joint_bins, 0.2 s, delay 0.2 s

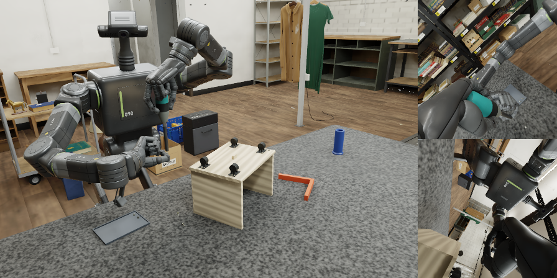R joints 73 33 -59 64 -29 98 15, 505 -81 215, 9 98 -16, -99 11 8, 0, tips 18 39 107, 19 51 108, 6 45 63, -10 43 56, -22 42 51. L joints 114 4 -73 56 118 -84 -37, 506 -89 365, 0 0 -100, 10 99 0, 29, tips 15 -23 124, 24 -67 125, 6 -67 125, -10 -43 56, -22 -41 51. Torso joints 219. Base. Camera 1324 -484 600, -78 52 -35, 57 82 -4

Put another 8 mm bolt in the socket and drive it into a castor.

128 128 128 128 128 128 128 0 128 128 128 128 128 128 128 128 128 128 128 128 128 128 128 128 128 127 129 128 129 128 38 128 128 128 128 128 128 128 128 128 128 128 128 128 128 128 128 128 128 128
